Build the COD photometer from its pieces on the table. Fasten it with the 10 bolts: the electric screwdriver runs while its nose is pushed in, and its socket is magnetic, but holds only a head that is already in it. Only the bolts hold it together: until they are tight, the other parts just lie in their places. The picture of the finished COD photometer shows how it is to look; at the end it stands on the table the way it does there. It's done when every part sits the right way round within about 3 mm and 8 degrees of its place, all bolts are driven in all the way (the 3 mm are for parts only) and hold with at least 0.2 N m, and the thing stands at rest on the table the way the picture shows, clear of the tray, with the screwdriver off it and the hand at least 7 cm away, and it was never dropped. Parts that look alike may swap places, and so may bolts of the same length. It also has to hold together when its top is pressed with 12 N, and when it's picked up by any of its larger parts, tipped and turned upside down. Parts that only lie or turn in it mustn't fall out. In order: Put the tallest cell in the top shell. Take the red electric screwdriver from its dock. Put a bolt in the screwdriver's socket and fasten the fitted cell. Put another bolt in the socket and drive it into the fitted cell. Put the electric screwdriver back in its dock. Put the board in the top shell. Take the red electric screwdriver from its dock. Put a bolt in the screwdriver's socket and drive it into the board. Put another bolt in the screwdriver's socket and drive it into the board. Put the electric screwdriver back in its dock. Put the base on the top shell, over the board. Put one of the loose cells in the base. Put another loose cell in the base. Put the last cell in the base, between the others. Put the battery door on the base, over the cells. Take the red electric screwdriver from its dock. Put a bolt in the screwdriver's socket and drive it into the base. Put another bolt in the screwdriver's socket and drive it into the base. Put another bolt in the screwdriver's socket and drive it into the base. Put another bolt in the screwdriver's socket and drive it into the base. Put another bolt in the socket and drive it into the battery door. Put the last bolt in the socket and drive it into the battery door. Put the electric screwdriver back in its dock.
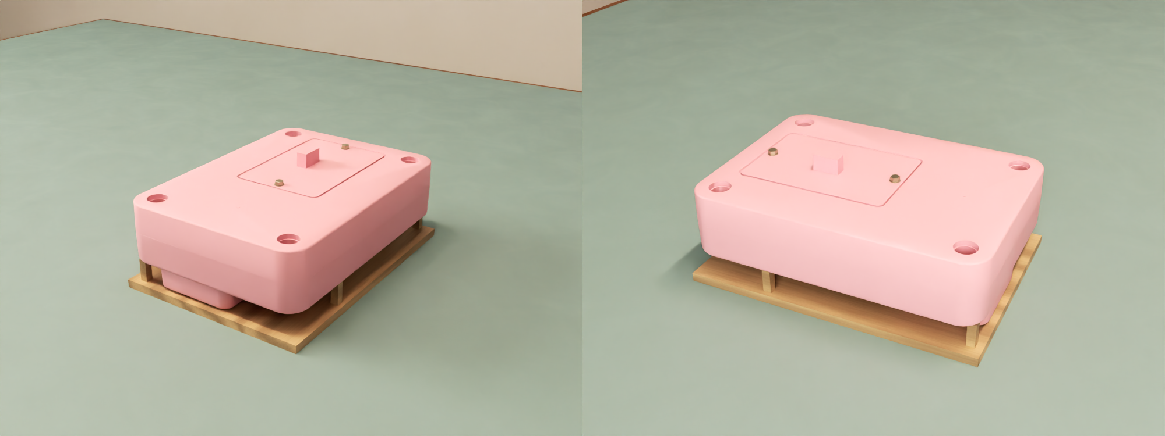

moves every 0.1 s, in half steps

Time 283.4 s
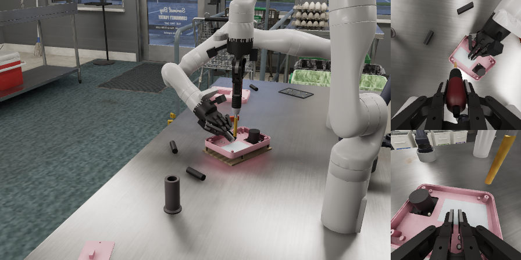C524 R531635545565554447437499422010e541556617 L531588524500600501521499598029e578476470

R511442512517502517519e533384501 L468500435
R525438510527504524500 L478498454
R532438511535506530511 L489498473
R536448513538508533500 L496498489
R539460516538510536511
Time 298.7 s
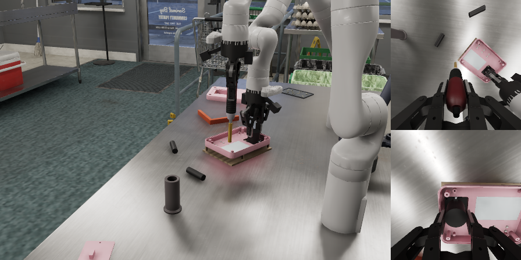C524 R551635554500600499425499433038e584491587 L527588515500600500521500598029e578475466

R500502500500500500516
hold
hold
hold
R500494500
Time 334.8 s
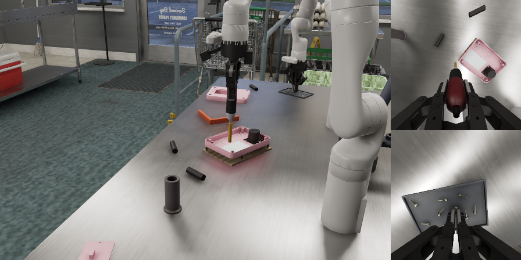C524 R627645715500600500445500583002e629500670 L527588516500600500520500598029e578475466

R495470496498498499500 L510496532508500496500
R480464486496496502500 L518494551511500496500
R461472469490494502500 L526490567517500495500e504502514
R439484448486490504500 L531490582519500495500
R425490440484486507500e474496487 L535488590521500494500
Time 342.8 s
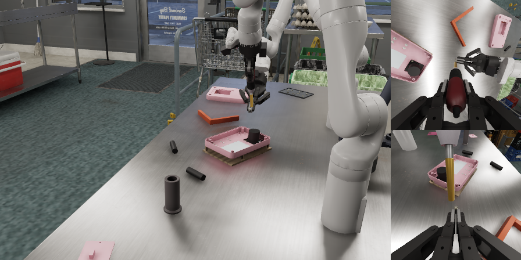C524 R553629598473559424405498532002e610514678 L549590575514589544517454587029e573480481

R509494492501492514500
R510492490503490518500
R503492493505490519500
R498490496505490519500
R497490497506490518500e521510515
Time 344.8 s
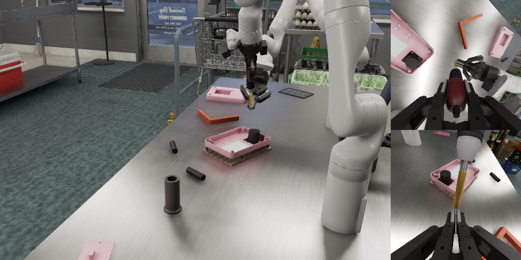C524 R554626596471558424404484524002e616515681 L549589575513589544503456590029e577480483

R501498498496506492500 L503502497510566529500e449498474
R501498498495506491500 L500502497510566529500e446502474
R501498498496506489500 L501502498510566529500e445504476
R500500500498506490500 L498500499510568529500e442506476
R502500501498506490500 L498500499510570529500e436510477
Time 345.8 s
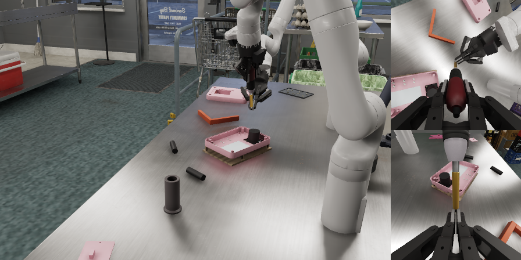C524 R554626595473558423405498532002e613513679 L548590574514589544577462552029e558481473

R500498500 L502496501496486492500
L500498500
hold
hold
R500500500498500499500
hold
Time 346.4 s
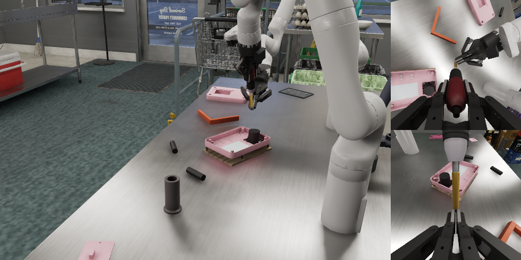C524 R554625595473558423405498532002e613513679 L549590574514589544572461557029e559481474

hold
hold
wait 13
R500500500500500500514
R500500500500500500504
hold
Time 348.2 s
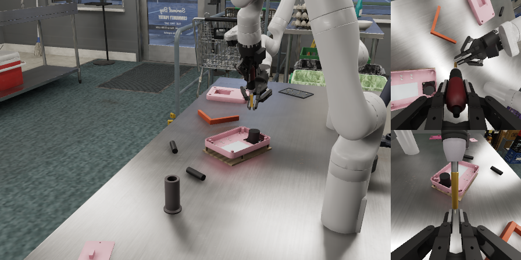C524 R554626595473558423405498532022e613513679 L549590574515589543572460557029e559481474

hold
hold
hold
hold
hold
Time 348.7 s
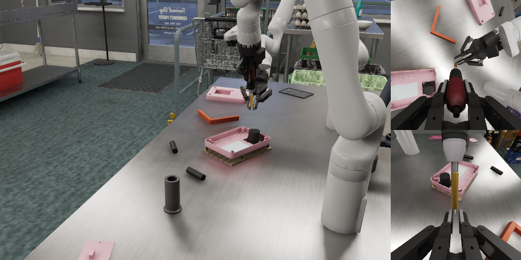C524 R554626595473558423405498532010e613513679 L549590574515589544572460557029e559481474

hold
hold
hold
hold
hold
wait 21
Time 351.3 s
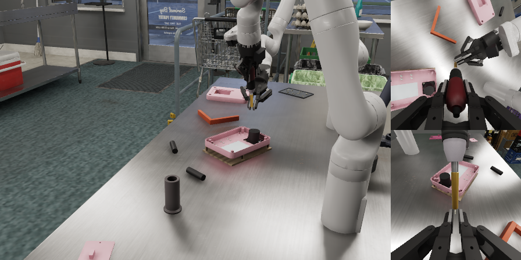C524 R554626595473558423405498532010e613513679 L549590574514589544572460557029e559481474

hold
hold
hold
hold
hold
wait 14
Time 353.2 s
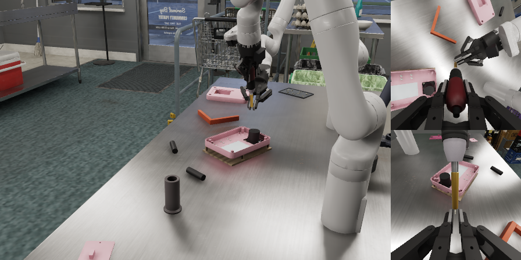C524 R554626595473558423405498532010e613513679 L549590574514589544572460557029e559481474

hold
hold
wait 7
R502496504 L500494497
R506488515 L499482492
R509480528 L498474483499500502500
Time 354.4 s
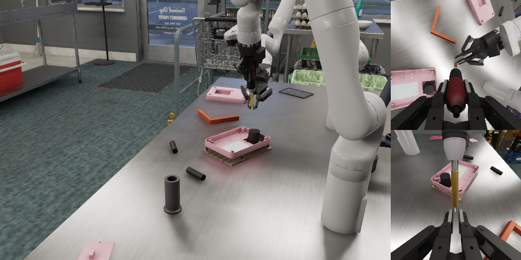C524 R555625596473558423405498532010e615512678 L549589574515589544572460557029e559481473

R511472537 L504478473490500502500
R513470538 L517492460479500506500
R510476532 L531502445467502512500
R508486519 L539508436459500516500
L540512432453500516500
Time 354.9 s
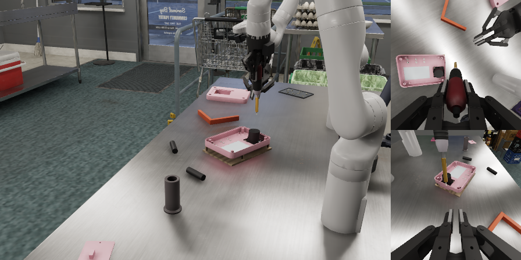C524 R558618604473558423405498532010e621505675 L553587564509596527574475562029e567479474

L535514438459500516500
L523520459473500511500
L512532479485500506500
L505542491
L503542497
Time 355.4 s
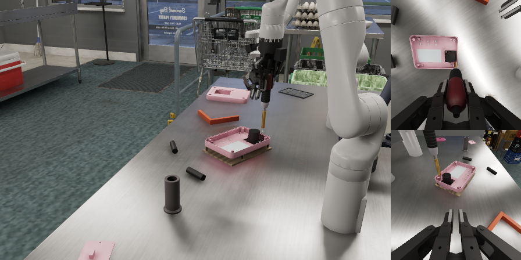C524 R558618605473558423405498532010e621505675 L559594553500600502575499566029e571480481

L498534499
L498524499
L498512499
hold
hold
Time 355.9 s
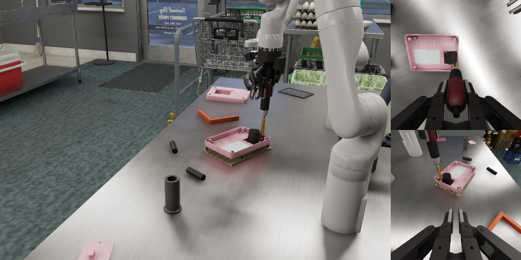C524 R558618605473558423405498532010e621505675 L559599553500600502575499566029e570481483

hold
hold
hold
hold
hold
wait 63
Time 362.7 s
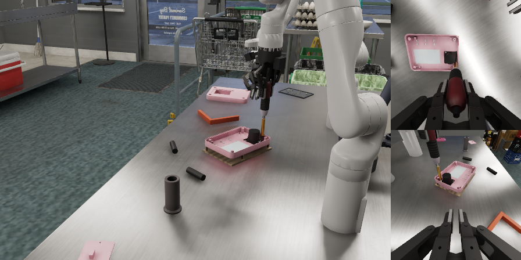C524 R558618605473558423405498532010e621505675 L559599553500600502575499566029e570481483

hold
hold
hold
hold
hold
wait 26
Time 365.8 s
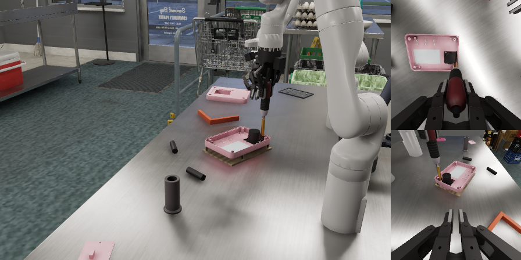C524 R558618605473558423405498532010e621505675 L559599553500600502575499566029e570481483

hold
hold
hold
hold
hold
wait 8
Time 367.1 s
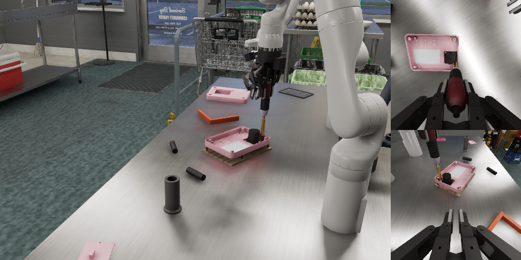C524 R558618605473558423405498532010e621505675 L559599553500600502575499566029e570481483

hold
hold
hold
hold
hold
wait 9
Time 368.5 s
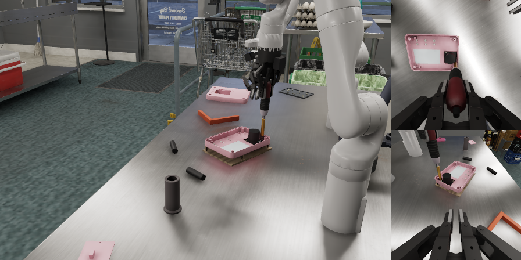C524 R558618605473558423405498532010e621505675 L559599553500600502575499566029e570481483

hold
hold
hold
hold
hold
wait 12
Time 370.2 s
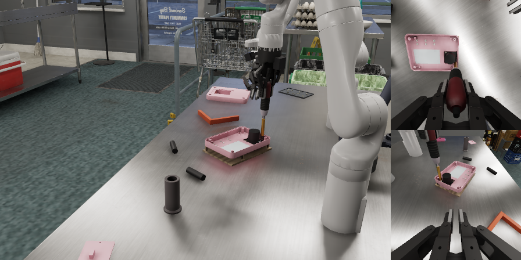C524 R558618605473558423405498532010e621505675 L559599553500600502575499566029e570481483

hold
hold
hold
hold
hold
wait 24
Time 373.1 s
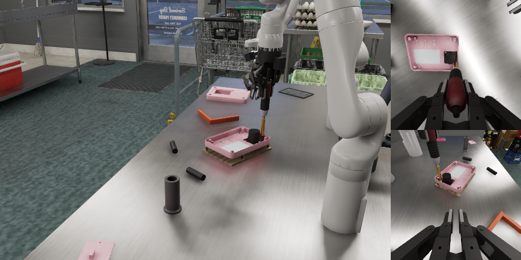C524 R558618605473558423405498532010e621505675 L559599553500600502575499566029e570481483

hold
hold
hold
hold
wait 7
L502500501
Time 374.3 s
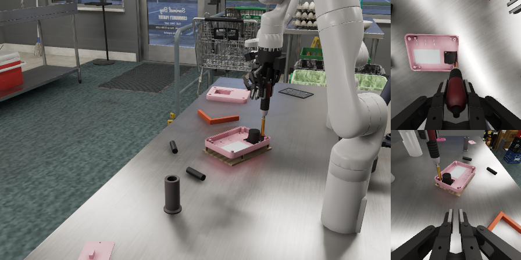C524 R558618605473558423405498532010e621505675 L559599553500600502575499566029e570481483

L502504501498500499500
L501508498
L500508500
hold
L500500500
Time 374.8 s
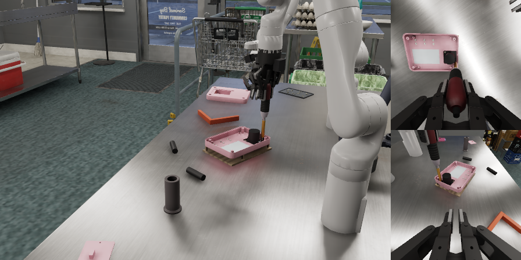C524 R558618605473558423405498532010e621505675 L559601553500600501575499566029e569482484

hold
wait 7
L498500499
L498502499
L498504499
hold
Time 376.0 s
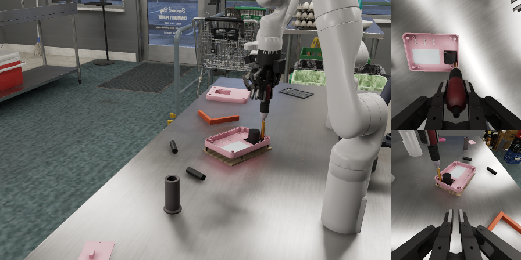C524 R558618605473558423405498532010e621505675 L559602552500600502575499566029e569482484

L500502500
L500502500
L500504500
hold
L500502500
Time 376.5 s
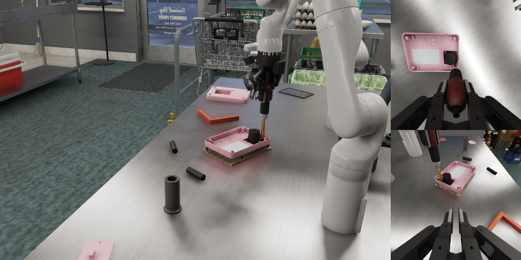C524 R558618605473558423405498532010e621505675 L559603552500600502575499566029e569482485

hold
L500500500
hold
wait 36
R495502496502498501500 L500500500
R486506486503494500500 L500502500
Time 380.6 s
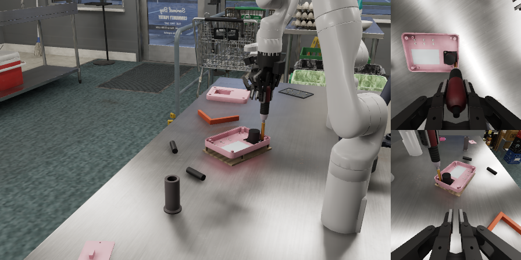C524 R557618605473558423405498531010e621505675 L559603552500600502575499566029e569482485

R471510472506488499503 L500504500
R458516456508480499500 L500504500
R444522445511474499500 L500502500
R436526436514472499496 L500502500
R433528433514470499500 L500504500
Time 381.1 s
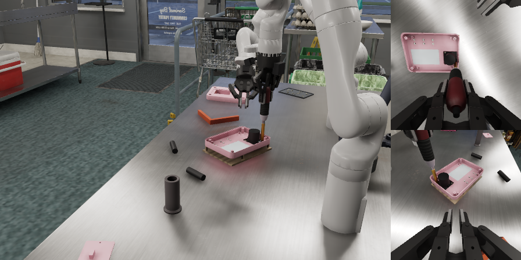C524 R544624591490565425401497510013e600508667 L559604552500600501575499566029e569483485

R432530432511468499500
R436530436511472499500 L500508500
R448526437508476499500 L500510500
R467522440506484499500 L500512500
R487520440503492500500 L500512500
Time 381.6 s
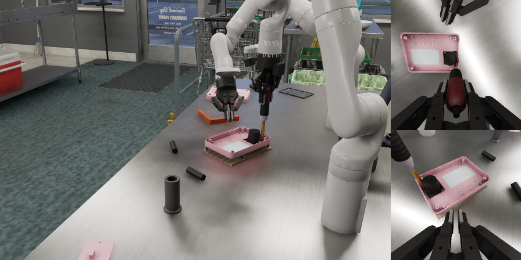C524 R531631574507570429401499489008e575515652 L559604553500600501575499566029e569483486

R502518437e472504465 L500512500
R507518437 L500512500
R507518437
R508518439
R511520439
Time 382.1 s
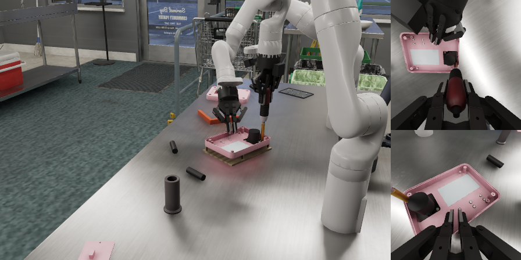C524 R533636557508570429401499488008e568518644 L559605553500600501575499566029e568483486

R507514449
R502512466
R501512483
R501510496 L501512498
R499510502
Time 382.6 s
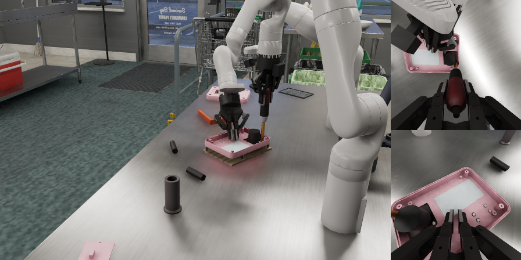C524 R533639551507570429401498488008e564520641 L559605553500600501575499566029e568483486

R500508500
L500510500
hold
hold
hold
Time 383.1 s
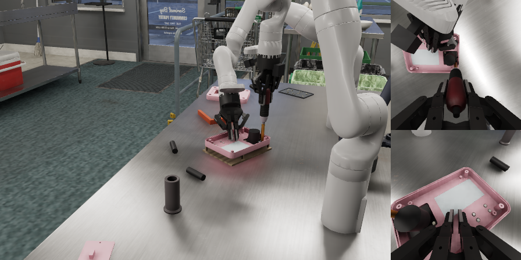C524 R533639551507570429401498488008e564521641 L559605553500600501575499566029e568483486

hold
hold
hold
hold
L500510500
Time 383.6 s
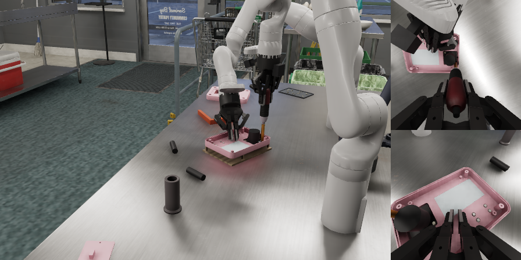C524 R533639551507570429401498488008e564521641 L559605553500600501575499566029e568483486

L500512500
hold
hold
hold
L501510498
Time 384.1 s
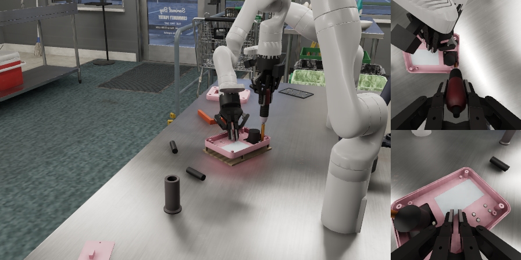C524 R533639551507570429401498488008e564521641 L559605553500600501575499566029e568483486

hold
hold
L500512500
hold
hold
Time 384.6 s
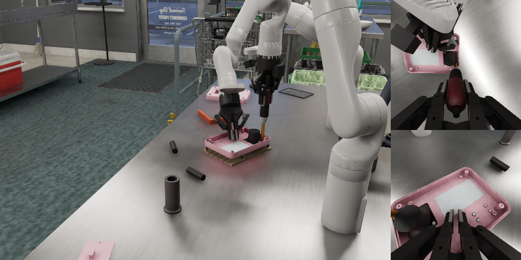C524 R533639551507570429401498488008e564521641 L559606553500600501575499566029e568483486

hold
hold
hold
hold
hold
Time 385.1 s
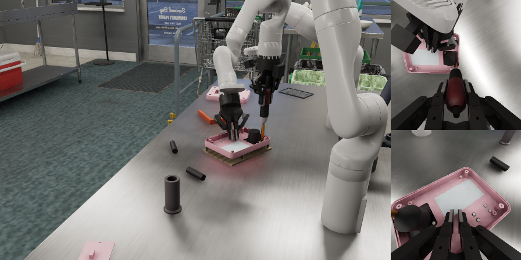C524 R533639551507570429401498488008e564521641 L559606553500600501575499566029e568483486

L500512500
hold
hold
hold
hold
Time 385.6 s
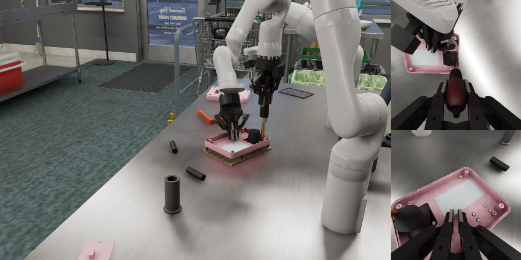C524 R533639551507570429401498488008e564521641 L559606553500600501575499566029e568483487

hold
L501512498
hold
hold
hold
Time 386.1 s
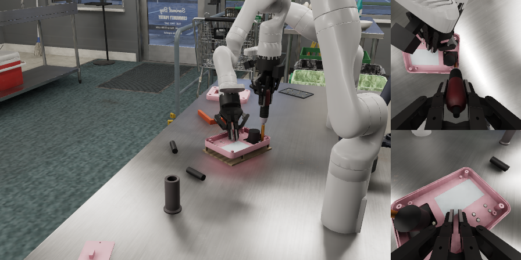C524 R533639551507570429401498488008e564521641 L559606553500600501575499566029e568483486

hold
hold
hold
hold
hold
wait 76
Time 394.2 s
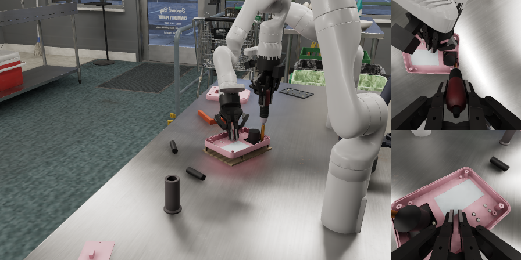C524 R533639551507570429401498488008e564521641 L559606553500600501575499566029e568483486

hold
L500508500
L501496498
L501482498
L501472498
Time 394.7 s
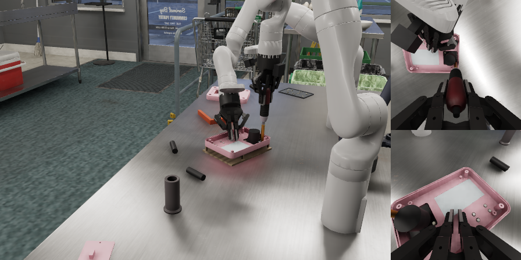C524 R533639551507570429401498488008e564521641 L559605552500600502575499566029e569483485

R500506503 L500460500
R499500514 L499458502
R498492532 L500460500
R495484547 L500460500
R494478549 L498460499
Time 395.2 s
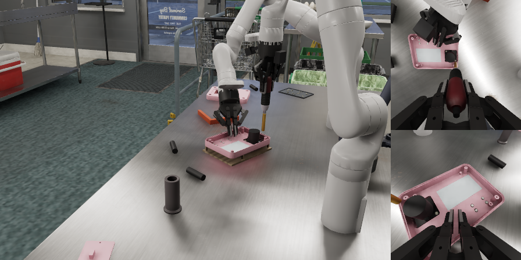C524 R533636558507570429401498489008e567519644 L559594552500600502575499566029e570481481

R495478550 L498462499
R495476550 L497464497
R497478552501502498500 L489470486500496500500
R502480555504504495500 L475476470500492500500
R514484563507512488500e528468500 L459488446500488500500
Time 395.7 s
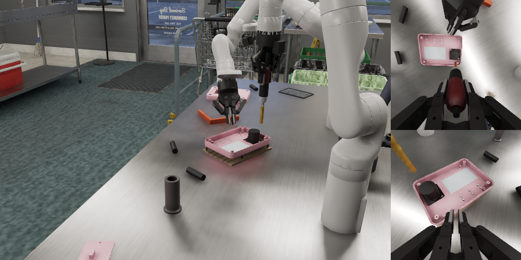C524 R532631572507571430400501491008e573515649 L555586548500600502573499568029e572479476

R522486577512522479500 L446494430498486499500
R534490589514530473500 L436496420500484500500
R538492593517532473500 L434494416500482500500
R540494597517534473500 L434494413500480500500
R540494594517534473500 L434496413497482500500
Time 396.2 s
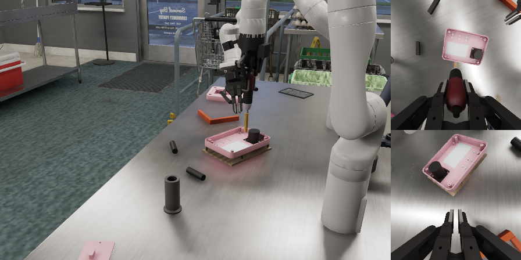C524 R542628596506579439405523521008e584504647 L539585526500600502561499579029e574475463

R543496596517536473500 L434496413497482500500
R543496594517536475500 L434496413500482500500
R544496595519538477500e532468482 L434494413500482500500
R547496592519538477500 L432494412499482502500
R548496590518538478500 L432494412499480502500
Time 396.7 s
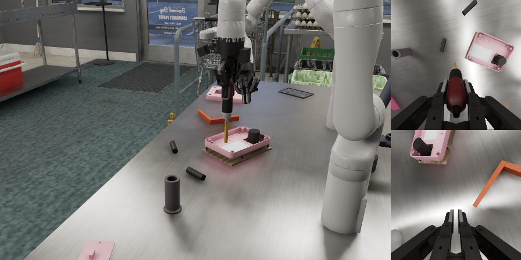C524 R553627621504587450425536556008e594495644 L521584504499600501548499588029e575474455

R551498593518538478500 L434496413500480500500
R552500591516540480500 L434496416500482500500
R555502588516540480500 L433494415499482502500
R558502588518542481500 L434494413497482500500
R560502587518542484500 L434494413500482500500
